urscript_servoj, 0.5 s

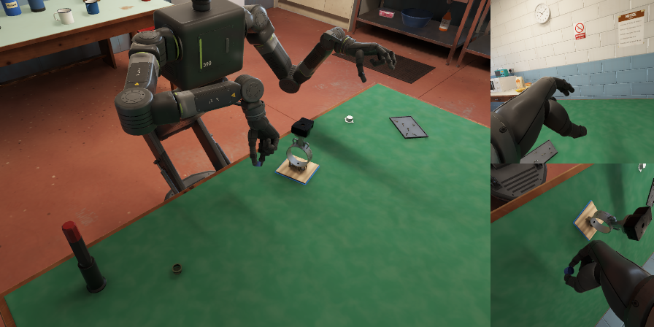R joints 89 41 -85 112 70 -82 -35, 475 -160 140, 42 -51 -75, -4 81 -58, 6, tips 15 32 124, 15 63 125, 6 43 69, -10 41 61, -21 40 55. L joints 20 28 17 127 29 -61 37, 529 340 287, 74 -30 -60, -67 -41 -62, 80, tips 15 1 124, 24 -94 125, 6 -94 125, -10 -40 66, -21 -39 60. Torso joints 249. Base. Camera 1071 -754 835, -57 52 -64, 67 74 0
servoj([1.5481, 0.7080, -1.4893, 1.9586, 1.2252, -1.4380, -0.6082]) # right
rq_move(239) # right
set_thumb([0.015, 0.032, 0.124]) # right
set_index([0.015, 0.063, 0.125]) # right
set_middle([0.006, 0.043, 0.069]) # right
set_ring([-0.010, 0.041, 0.061]) # right
set_little([-0.021, 0.040, 0.055]) # right
servoj([0.3406, 0.4923, 0.2881, 2.2182, 0.5003, -1.0623, 0.6371]) # left
rq_move(42) # left
set_thumb([0.015, 0.001, 0.124]) # left
set_index([0.024, -0.094, 0.125]) # left
set_middle([0.006, -0.094, 0.125]) # left
set_ring([-0.010, -0.040, 0.066]) # left
set_little([-0.021, -0.039, 0.060]) # left
set_torso([0.249])
set_base([0.000, 0.000, 0.0000])

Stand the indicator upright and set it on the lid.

servoj([1.6694, 0.5320, -1.6253, 2.0288, 0.9720, -1.6904, -0.5468]) # right
rq_move(249) # right
set_thumb([0.014, 0.034, 0.124]) # right
set_index([0.015, 0.060, 0.124]) # right
set_little([-0.021, -0.039, 0.059]) # left
set_base([0.000, 0.000, 0.0001])
